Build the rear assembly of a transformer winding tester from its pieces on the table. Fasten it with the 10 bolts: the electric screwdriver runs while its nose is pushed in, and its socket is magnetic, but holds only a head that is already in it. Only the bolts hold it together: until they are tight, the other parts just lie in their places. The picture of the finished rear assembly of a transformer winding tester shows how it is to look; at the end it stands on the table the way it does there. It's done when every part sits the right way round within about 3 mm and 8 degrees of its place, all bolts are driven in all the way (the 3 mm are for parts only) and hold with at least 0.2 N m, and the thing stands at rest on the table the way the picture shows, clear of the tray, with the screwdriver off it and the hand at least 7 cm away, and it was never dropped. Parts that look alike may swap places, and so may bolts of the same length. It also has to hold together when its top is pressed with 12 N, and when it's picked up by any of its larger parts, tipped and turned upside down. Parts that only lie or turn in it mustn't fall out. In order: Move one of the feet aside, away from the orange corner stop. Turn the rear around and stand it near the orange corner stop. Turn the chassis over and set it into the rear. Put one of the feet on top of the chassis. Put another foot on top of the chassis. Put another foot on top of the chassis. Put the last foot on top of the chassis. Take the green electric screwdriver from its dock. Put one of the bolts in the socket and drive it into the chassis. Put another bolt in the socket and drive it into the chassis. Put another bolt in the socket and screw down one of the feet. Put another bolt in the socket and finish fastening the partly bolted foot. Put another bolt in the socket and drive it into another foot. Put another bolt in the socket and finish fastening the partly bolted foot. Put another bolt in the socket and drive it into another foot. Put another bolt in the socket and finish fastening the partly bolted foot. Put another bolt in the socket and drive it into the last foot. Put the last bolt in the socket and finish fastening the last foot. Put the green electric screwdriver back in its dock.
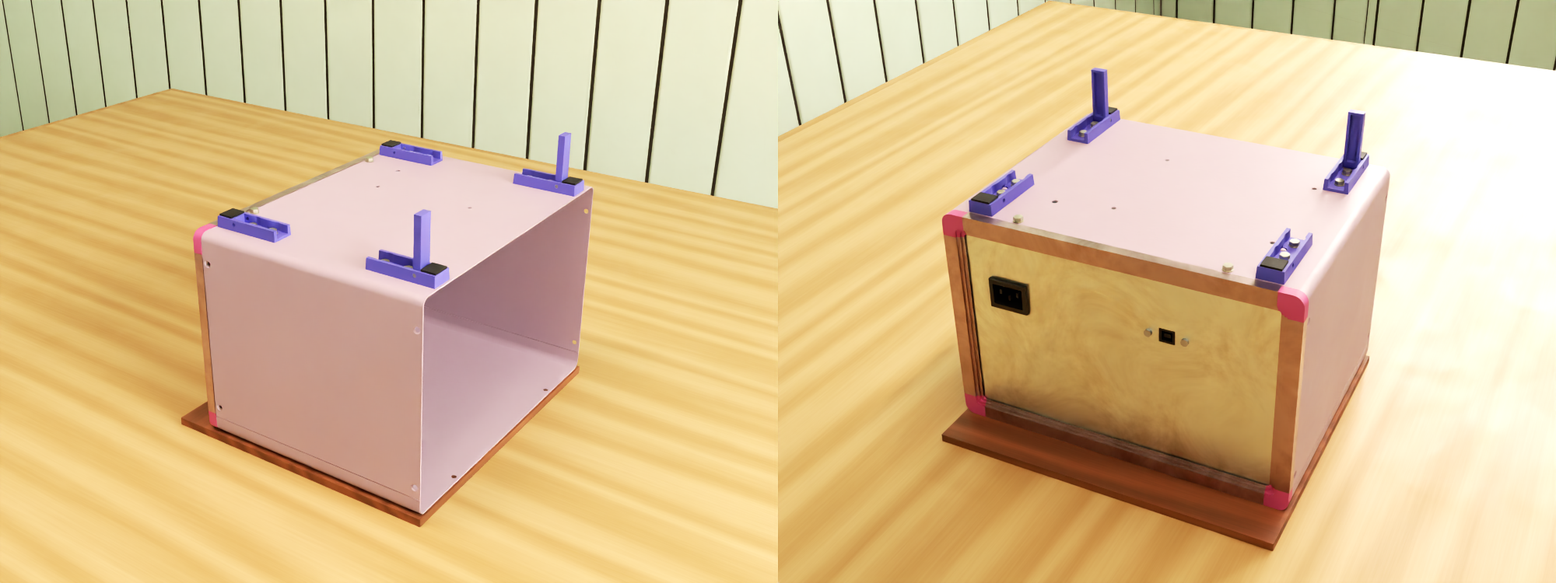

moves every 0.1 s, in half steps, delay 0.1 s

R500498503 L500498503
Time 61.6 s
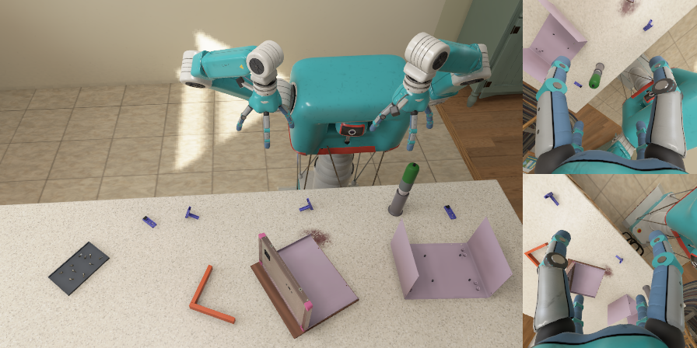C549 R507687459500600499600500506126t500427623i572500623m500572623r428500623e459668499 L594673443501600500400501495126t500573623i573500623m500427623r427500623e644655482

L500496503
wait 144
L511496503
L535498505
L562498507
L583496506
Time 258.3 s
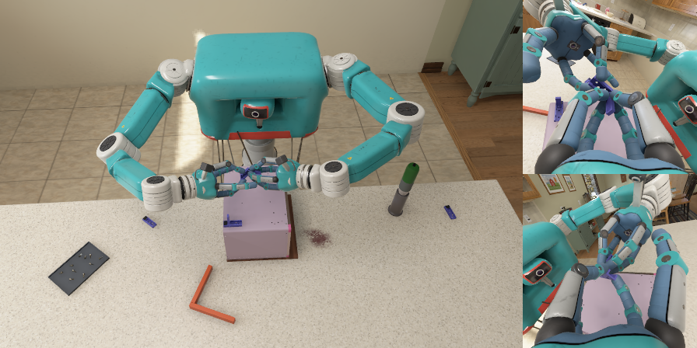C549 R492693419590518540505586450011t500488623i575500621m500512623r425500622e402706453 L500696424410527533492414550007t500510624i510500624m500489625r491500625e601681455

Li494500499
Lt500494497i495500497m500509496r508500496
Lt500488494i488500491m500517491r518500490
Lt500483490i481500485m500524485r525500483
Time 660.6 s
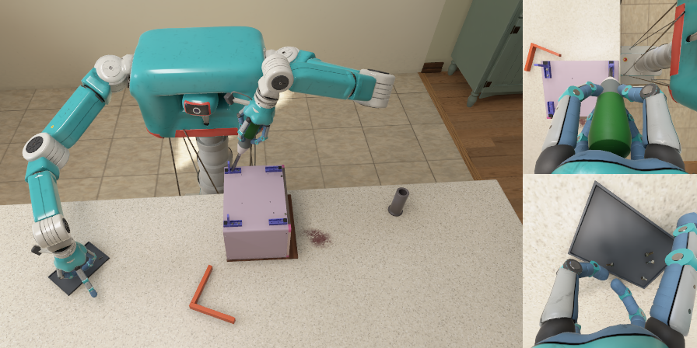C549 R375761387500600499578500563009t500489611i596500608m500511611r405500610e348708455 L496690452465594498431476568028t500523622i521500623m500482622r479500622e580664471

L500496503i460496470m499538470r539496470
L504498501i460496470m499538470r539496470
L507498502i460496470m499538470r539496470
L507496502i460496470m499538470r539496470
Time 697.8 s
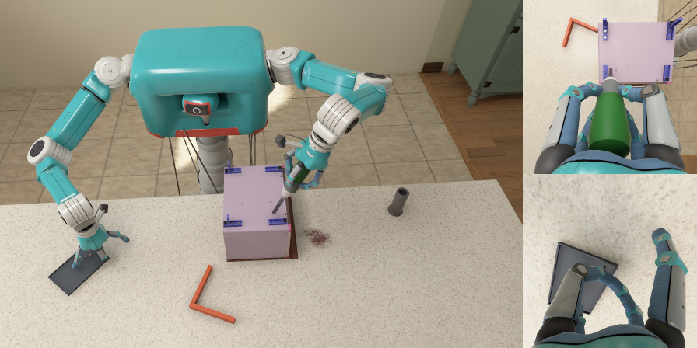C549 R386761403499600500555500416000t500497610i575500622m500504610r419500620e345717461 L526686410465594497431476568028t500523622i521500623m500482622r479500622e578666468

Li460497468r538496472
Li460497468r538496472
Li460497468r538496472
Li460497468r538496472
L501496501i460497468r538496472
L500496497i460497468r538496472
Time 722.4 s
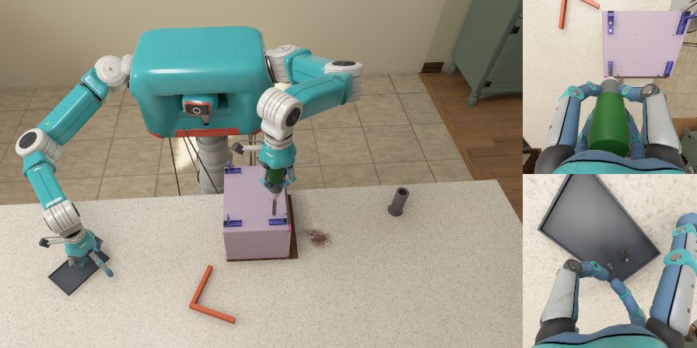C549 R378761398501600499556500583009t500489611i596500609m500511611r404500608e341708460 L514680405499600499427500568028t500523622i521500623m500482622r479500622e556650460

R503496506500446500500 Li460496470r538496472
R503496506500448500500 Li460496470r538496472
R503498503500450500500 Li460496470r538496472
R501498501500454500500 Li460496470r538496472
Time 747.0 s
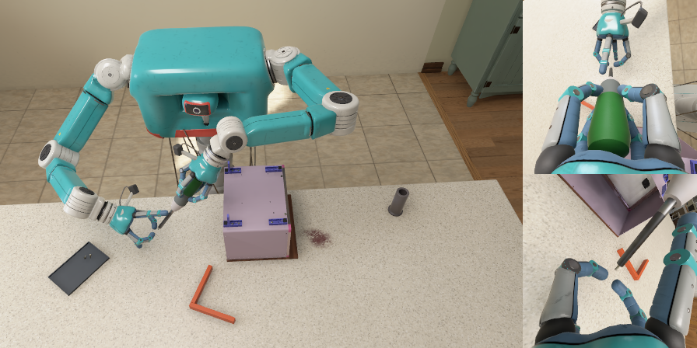C549 R429741408582556492495493400012t500487611i596500608m500513611r404500609e344729470 L455708417441577476437475573028t500523622i521500623m500482622r479500622e555670453

Li461496470r538496472
Li461496470r538496472
Li461496470r538496472
Li461496470r538496472
Li461496470r538496472
Li461496470r538496472
Li461496470r538496472
Li461496470r538496472
Li461496470r538496472
Li461496470r538496472
Li461496470r538496472
Li461496470r538496472
Li461496470r538496472
Li461496470r538496472
Li461496470r538496472
Li461496470r538496472
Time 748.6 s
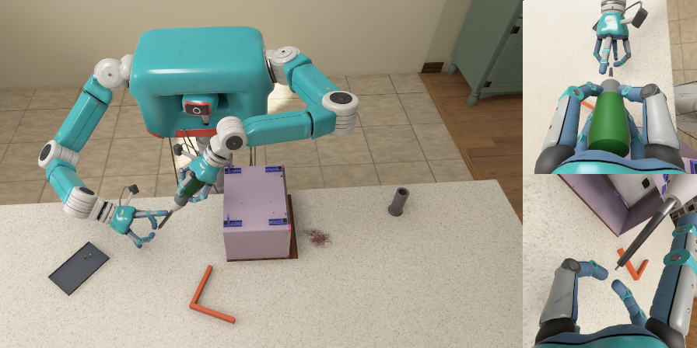C549 R429741408582556492495493400012t500487611i596500608m500513611r404500609e344729470 L455708417441577476437475573028t500523622i521500623m500482622r479500622e555670453

Li461496470r538496472
Li461496470r538496472
R491490503t500504500m500495500 L510490502i461496470r538496472
R472476502503502503500 L528476503501500499500i461496470r538496472
R455470505510506510500t500504500 L548458506503500497500i461496470r538496472
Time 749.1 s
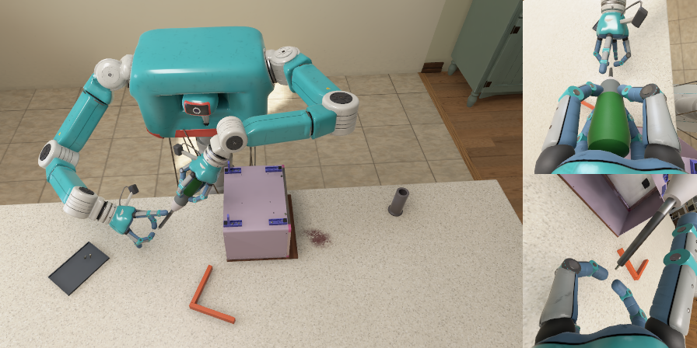C549 R428741408582556492495493400011t500488611i596500608m500512611r404500609e344729470 L456708417441577476437475573028t500523622i521500623m500482622r479500622e556670453

R443474505521514522500t500504500m500495500 L564442508506500494500i461496470r538496472
R438486502528522532500t500504500m500495500 L573434504506502492500i461496470r538496472
R431500500531526534500t500504500m500495500 L578436497506502492500i461496470r538496472
R425514500529526536500t500501499m500498498 L578440494507500493500i461496470r538496472
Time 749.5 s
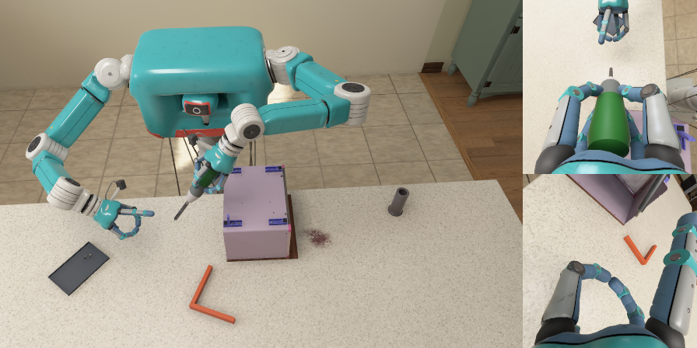C549 R417737408573568493486505401000t500493611i596500608m500506611r404500609e337720469 L468698418444580479436475573028t500523622i521500623m500482622r479500622e564665458

R422524500528528534500t500507495i497500502m500489492r502500501 L578442491506500494500i461496470r538496472
R422534500525532534500t500513489i495500504m500481482r504500503 L579442493506500494500i461496470r538496472
R422544500523532536500t500517485i495500504m500476475r505500504 L582444496506500492500i461496470r538496472e528476529
R422548497519534537500i495500504r505500504 L583446497506500492500i461496470r538496472
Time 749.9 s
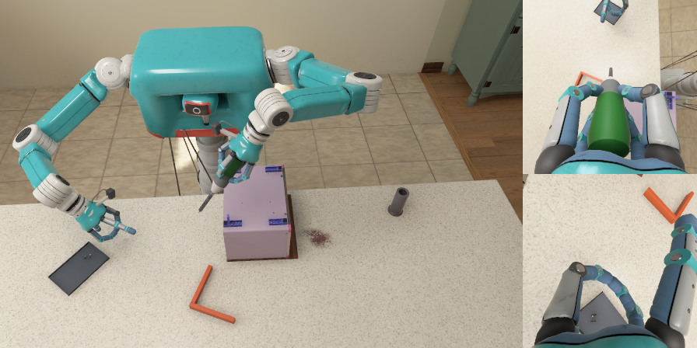C549 R400743408551586495462518409000t500495610i594500610m500504610r406500610e332713470 L486686416448583483435474572028t500523622i521500623m500482622r479500622e571661464

R427548496516534537500i495500504m500476474r505500504 L586452497506500494500i461496470r538496472
R432548499515534536500i495500504m500477475r505500504 L589456494506500494500i461496470r538496472
R439540498512534536500i494500504r506500504 L591458490506500492500i461496470r538496472
R451530498509532533500i494500504r506500504 L588462490507500490500i461496470r538496472
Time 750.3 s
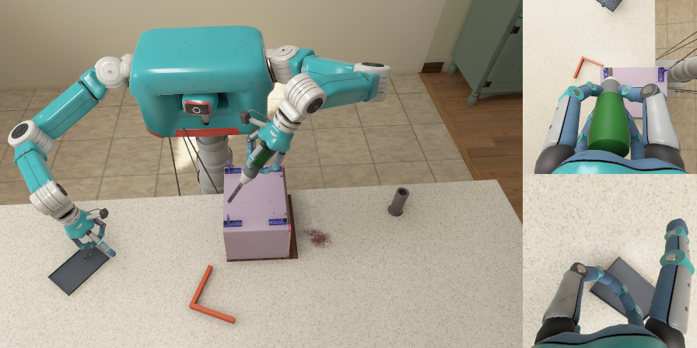C549 R383755407526597498436515425000t500497610i588500615m500504610r411500615e331709470 L505677415452587486434474571028t500523622i521500623m500482622r479500622e576658470

R462520498507528527500i494500504r506500504 L591472493507500490500i461496470r538496472
R476512501504522521500i494500503r506500503 L588492493509502489500i461496470r538496472
R484506501503516517500r505500503 L579518493510500487500i461496470r538496472e510500510
R493500501501510513500 L557540492509500489500i461496470r538496472
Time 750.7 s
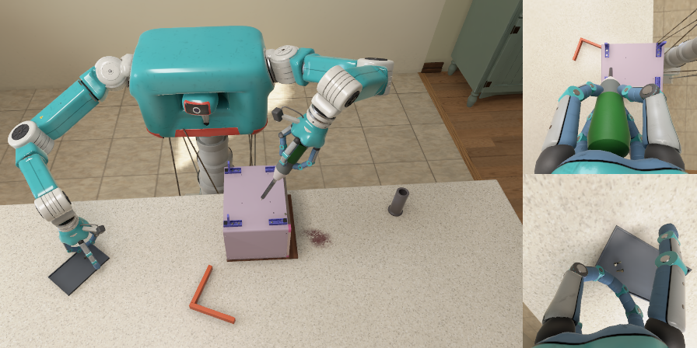C549 R374760406507600500420505440000t500497610i583500619m500504610r417500618e332709468 L522672413457590491433475570028t500523622i521500623m500482622r479500622e579656473

Ri496500502r503500502 L526548495506500492500i461496470r538496472
R500498503r502500501 L503546497504500493500i461496470r538496472
Rr501500500 L492534500i461496470r538496472
L491520503i461496470r538496472
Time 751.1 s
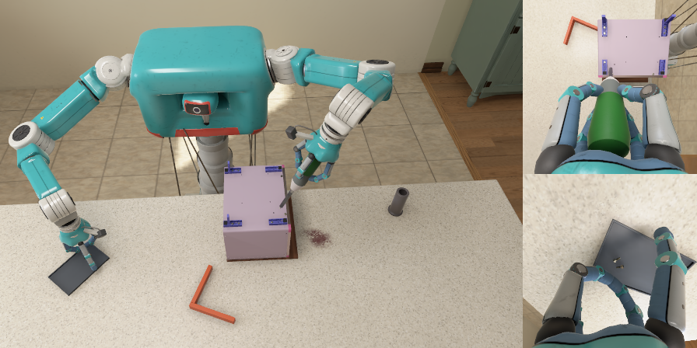C549 R373761406499600501417500445000t500497610i577500621m500504610r422500621e333708467 L532683412464593497431476568028t500523622i521500623m500482622r479500622e580659473

Rr501500500 L496506504i461496470r538496472
Rr502500501 Li461496470m501538467r538496472
R499496501 Li461496470m501538467r538496472
Li461496470m501538467r538496472
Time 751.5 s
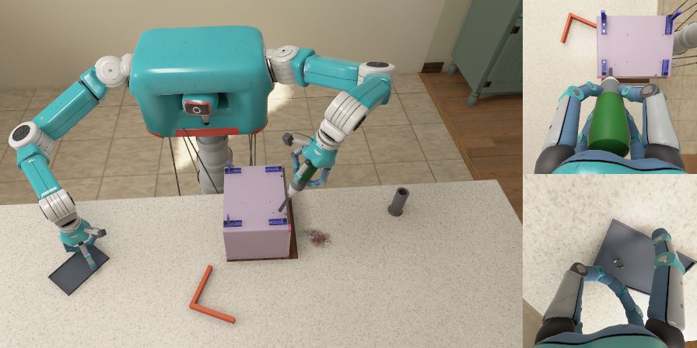C549 R373761406499600501417500445000t500497610i576500622m500504610r423500621e333708467 L530686412465594497431476568028t500523622i521500623m500482622r479500622e581660473

Li461496470m501538467r538496472
Li461496470m501538467r538496472
Li461496470m501538467r538496472
Li461496470m501538467r538496472
Li461496470m501538467r538496472
Li461496470m501538467r538496472
Li461496470m501538467r538496472
Li461496470m501538467r538496472
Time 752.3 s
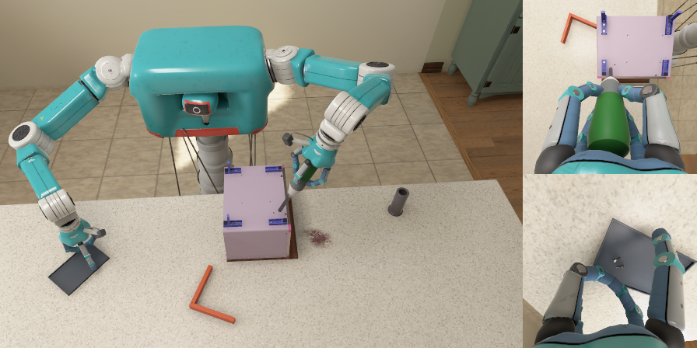C549 R372761406499600501417500445000t500497610i576500622m500504610r424500622e333708467 L530686412465594497431476568028t500523622i521500623m500482622r479500622e581660473

Li461496470m501538467r538496472
Li461496470m501538467r538496472
Li461496470m501538467r538496472
Li461496470m501538467r538496472
Li461496470m501538467r538496472
Li461496470m501538467r538496472
Li461496470m501538467r538496472
Li461496470m501538467r538496472
Li461496470m501538467r538496472
L500496500i461496470m501538467r538496472
L500498494i460496470m501538467r538496472
L500500492t500476487i460496470m501538467r538496472
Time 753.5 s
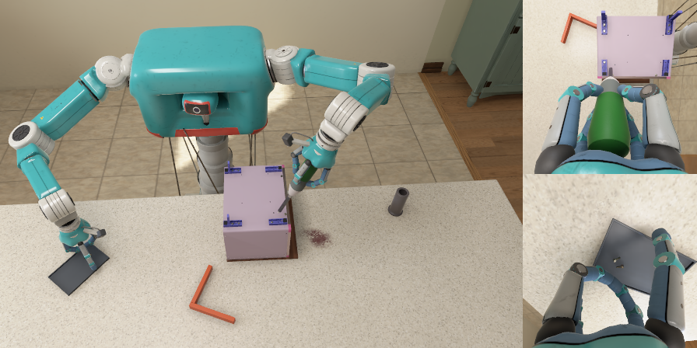C549 R372761406499600501417500445000t500497610i576500622m500504610r424500622e333708467 L530686411465594497431476568028t500523622i521500623m500482622r479500622e580660473

L502500490i461496470m501538467r538496472
L500498492i461496470m501538467r538496472
L500498492i461496470m501538467r538496472
L502498493i461496470m501538467r538496472
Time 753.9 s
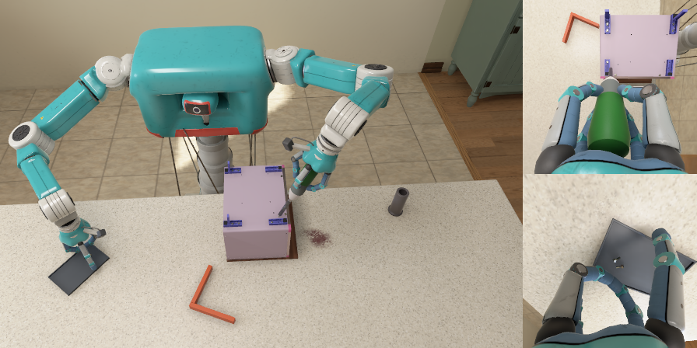C549 R373761406499600501417500445000t500497610i576500622m500504610r424500622e333708467 L530687409465594497431476568028t500523622i521500623m500482622r479500622e579661471

L502500493i461496470m501538467r538496472
L499502493i461496470m501538467r538496472
L497502494i461496470m501538467r538496472
L499500499i461496470m501538467r538496472
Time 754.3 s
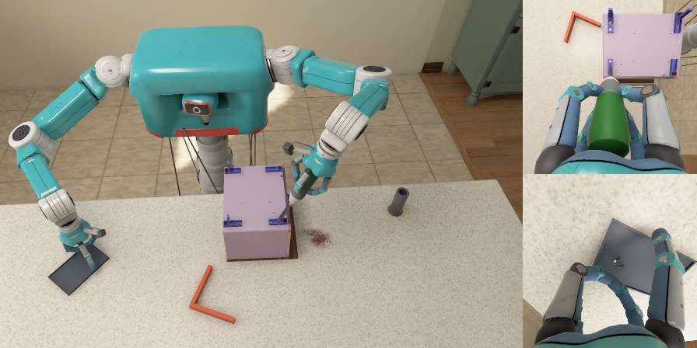C549 R372761406499600501417500445000t500497610i576500622m500504610r424500622e333708467 L531689406465594497431476568028t500523622i521500623m500482622r479500622e578661470

L500500503i461496470m501538467r538496472
L500500503i461496470m501538467r538496472
L500500503i461496470m501538467r538496472
Li461496470m501538467r538496472
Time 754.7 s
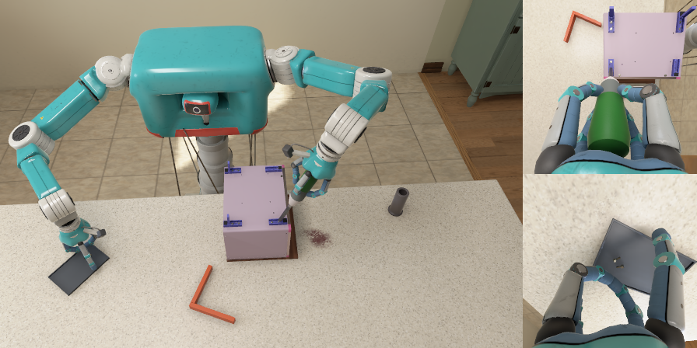C549 R372761406499600501417500445000t500497610i576500622m500504610r424500622e333708467 L530690406465594497431476568028t500523622i521500623m500482622r479500622e578662470

L499498501i460496470m501538467r538496472
L499498501i460496470m501538467r538496472
L499500501i460496470m501538467r538496472
L500494503i460496470m501538467r538496472
Li460496470m501538467r538496472
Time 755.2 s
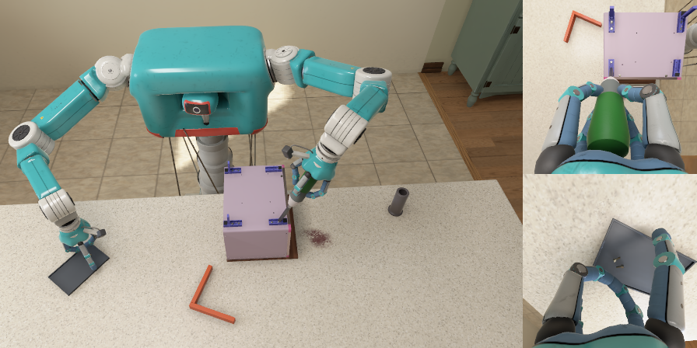C549 R372761406499600501417500445000t500497610i576500622m500504610r424500622e333708467 L530690406465594497431476568028t500523622i521500623m500482622r479500622e578662469

Li460496470m501538467r538496472
Li460496470m501538467r538496472
Li460496470m501538467r538496472
Li460496470m501538467r538496472
Li460496470m501538467r538496472
Li460496470m501538467r538496472
L501496501i460496470m501538467r538496472
L503498503i460496470m501538467r538496472
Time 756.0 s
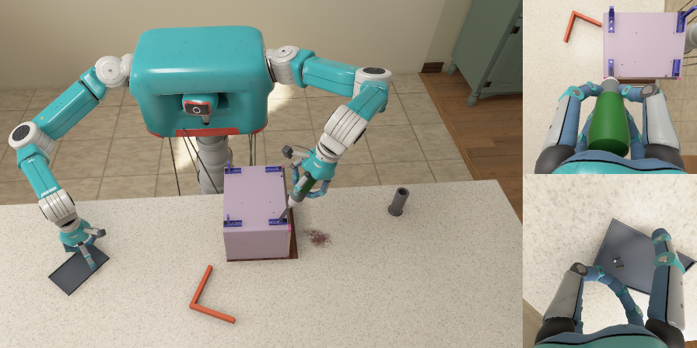C549 R373761406499600501417500445000t500497610i576500622m500504610r424500622e333708467 L530690406465594497431476568028t500523622i521500623m500482622r479500622e578662469

L506498503i460496470m501538467r538496472
L506498503i460496470m501538467r538496472
L506496503i461496470m501538467r538496472
Li461496470m501538467r538496472
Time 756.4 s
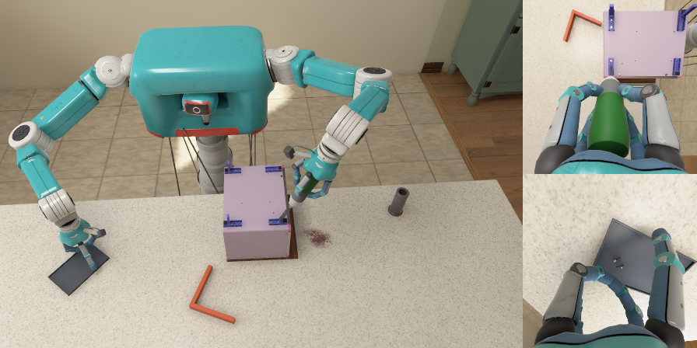C549 R372761406499600501417500445000t500497610i576500622m500504610r424500622e333708467 L531691406465594497431476568027t500523622i521500623m500482622r479500622e578663470

L503496503i461496470m501538467r538496472
L500496503500500497500i461496471m501538467r538496472
L482490501500500486500i461496471m501538467r538496472
L458486499500500472500i461496471m501538467r538496472
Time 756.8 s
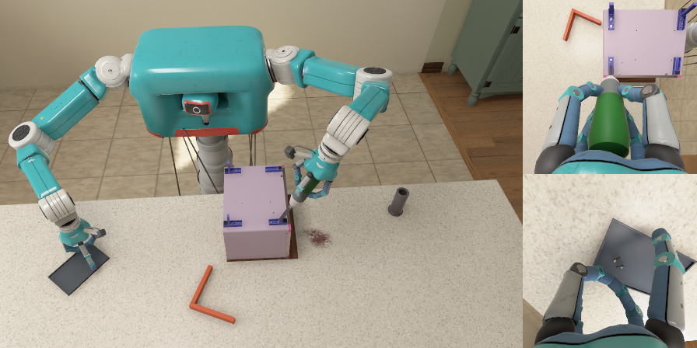C549 R373761406499600501417500445000t500497610i576500622m500504610r424500622e333708467 L531691406466594497430477568027t500523622i521500623m500482622r479500622e579663470

L445486498501500463500i461496471m501538467r538496472
L446490499502500465500i461496470m501538467r538496472
L453494501501500469500i461496470m501538467r538496472
L459496504500500475500i461496470m501538467r538496472
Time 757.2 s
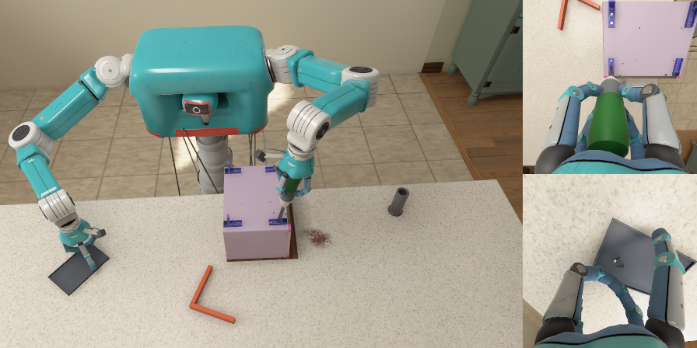C549 R372761406499600501417500445000t500497610i576500622m500504610r424500622e333708467 L521689405490599499427493568028t500523622i521500623m500482622r479500622e568657463

L475498502500500483500i461496470m501538467r538496472
Li461496470m501537468r538496472
L501500501i460496470m501537468r538496472
Li461496470r538496472
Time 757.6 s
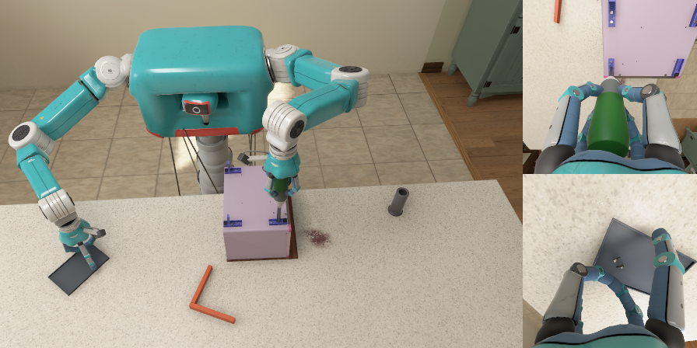C549 R372761406499600501417500445000t500497610i576500622m500504610r424500622e333708467 L517689405500600498427501568028t500523622i521500623m500482622r479500622e561655460

Li461496470m501538467r538496472
Li461496470m501538467r538496472
Li461496470m501538468r538496472
Li461496470m501537468r538496472
L501502501i461496470m501538468r538496472
L501506501i461496471m501538468r538496473
L501508501i461496471m501538468r538496473
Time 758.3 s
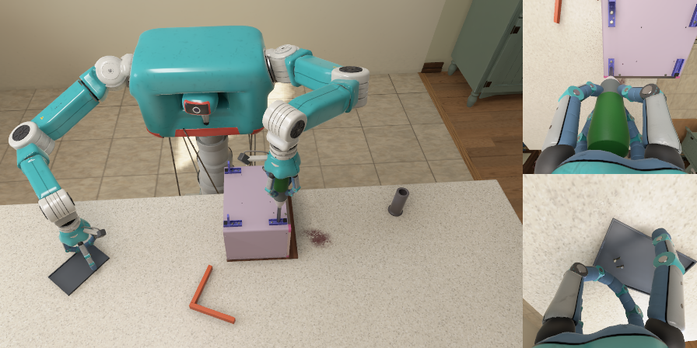C549 R372761406499600501417500445000t500497610i576500622m500504610r424500622e333708467 L517689405500600498427501568028t500523622i521500623m500482622r479500622e561655460

L500508503i460496470m501537468r538496472
L501508501i460496470m501537468r538496472
L501506501i460496470m501537469r538496472
Li461496471m501537470r538496473
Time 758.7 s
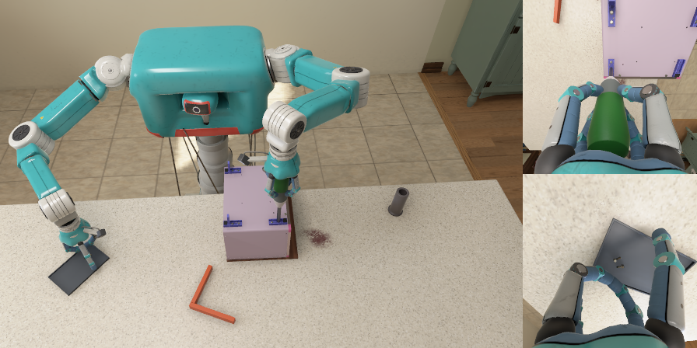C549 R372761406499600501417500445000t500497610i576500622m500504610r424500622e333708467 L517689406500600498427501568028t500523622i521500623m500482622r479500622e561655460

Li461496471m501537470r538496473
Li460496470m501537469r538496472
Li460496470m501537469r538496472
Li460496470m501537469r538496472
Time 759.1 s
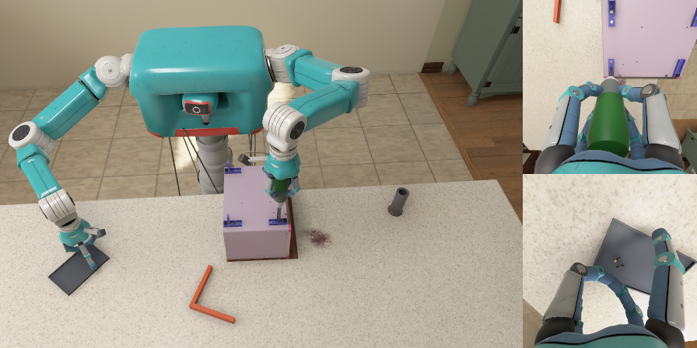C549 R372761406499600501417500445000t500497610i576500622m500504610r424500622e333708467 L517690406500600498427501568028t500523622i521500623m500482622r479500622e561655460

Li461496471m501537470r538496473
Li461496471m501537470r538496473
Li460496470m501537469r538496472
L500506500i460496470m501537469r538496472
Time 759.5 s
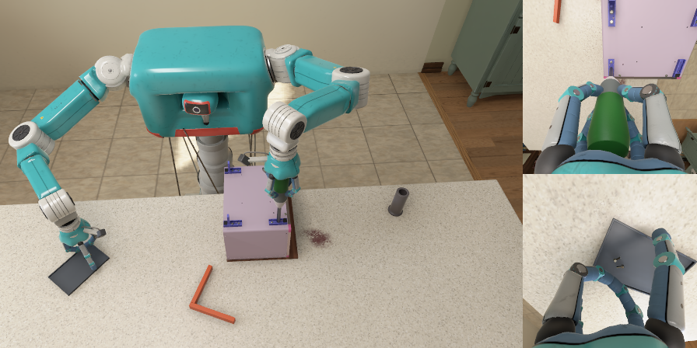C549 R372761406499600501417500445000t500497610i576500622m500504610r424500622e333708467 L517690406500600498427501568028t500523622i521500623m500482622r479500622e561655460

Li460496470m501537469r538496472
Li461496471m501537470r538496473
L501504501i461496471m501537470r538496473
Li460496470m501537469r538496472
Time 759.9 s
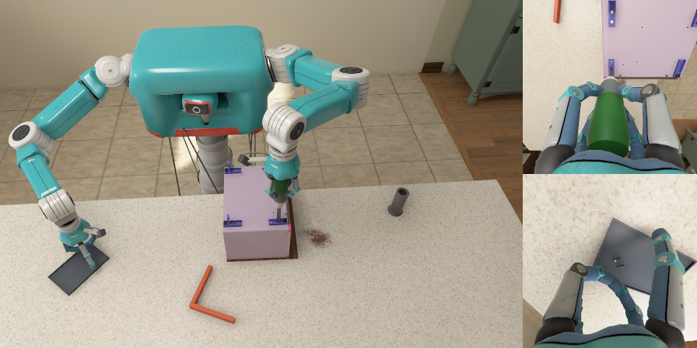C549 R372761406499600501417500445000t500497610i576500622m500504610r424500622e333708467 L517690405500600498427501568028t500523622i521500623m500482622r479500622e561655460

L501506501i460496470m501537469r538496472
Li460496470m501537469r538496472
Li461496471m501537470r538496473
Li461496471m501537470r538496473
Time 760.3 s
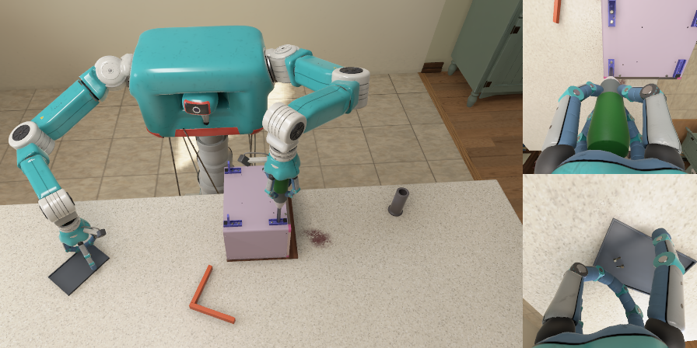C549 R372761406499600501417500445000t500497610i576500622m500504610r424500622e333708467 L517690406500600498427501568028t500523622i521500623m500482622r479500622e561655460

Li460496470m501537469r538496472
Li460496470m501537469r538496472
Li460496470m501537469r538496472
L501506501i461496470m501537469r538496472
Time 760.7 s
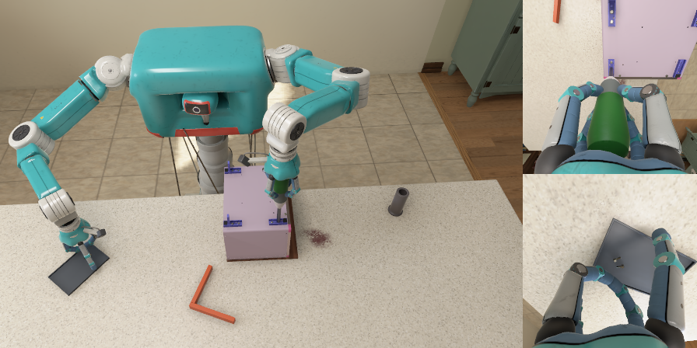C549 R372761406499600501417500445000t500497610i576500622m500504610r424500622e333708467 L517690406500600498427501568028t500523622i521500623m500482622r479500622e561656460

Li461496470m501537469r538496472
Li461496471m501537470r538496473
Li461496470m501537469r538496472
Li461496471m501537469r537496472
